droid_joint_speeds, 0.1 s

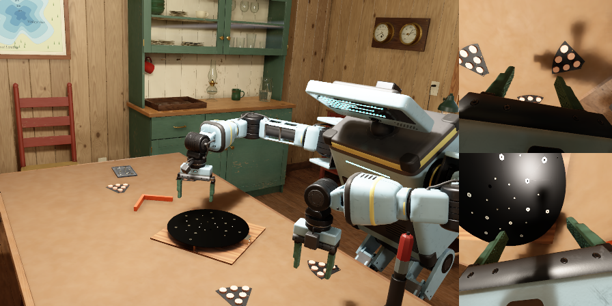R joints 126 67 -99 88 -88 86 -26, 525 -467 110, 0 0 -100, 73 -68 0, 110. L joints 133 31 -105 102 -81 80 -85, 503 127 132, 0 0 -100, -44 90 0, 75. Torso joints 360. Base. Camera 1233 786 719, -54 -79 -29, -84 55 6

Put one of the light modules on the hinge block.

[0.00, 0.00, 0.00, -0.01, 0.00, 0.00, 0.00, 0.00, -0.17, 0.45, -0.17, 0.48, -0.34, -0.19, 0.07, 0.50, 0.000, 0.000, 0.000, 0.00]
